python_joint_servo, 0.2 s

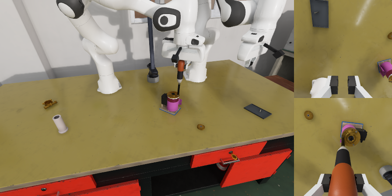R joints -31 33 88 119 -36 65 -66, 429 53 290, -1 1 -100, -65 -76 0, 34. L joints -15 -17 13 143 5 54 -163, 497 373 292, 1 0 -100, 38 -92 0, 14. Camera 1067 -222 563, -82 12 -56, 18 98 -4
right.servo_j([-0.545, 0.581, 1.535, 2.069, -0.634, 1.135, -1.156])
right.gripper.move(0.034)
left.servo_j([-0.264, -0.292, 0.230, 2.490, 0.082, 0.935, -2.839])
left.gripper.move(0.014)

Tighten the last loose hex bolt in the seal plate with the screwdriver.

right.servo_j([-0.547, 0.580, 1.538, 2.068, -0.633, 1.136, -1.157])
right.gripper.move(0.028)
